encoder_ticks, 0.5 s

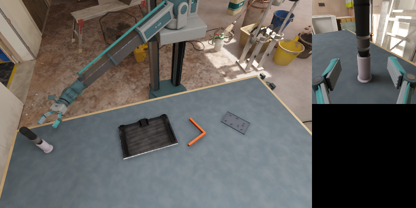R joints 69 70 214 214 112 -42 61, 553 -893 122, 87 -50 -1, -50 -87 1, 80. Torso joints 690. Base. Camera 1178 -421 909, -59 14 -79, 26 96 -3
2829,2850,214,214,3321,1566,2739,80,690,0,0,2048

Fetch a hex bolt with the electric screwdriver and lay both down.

2825,2851,218,218,3332,1568,2733,80,690,0,0,2048
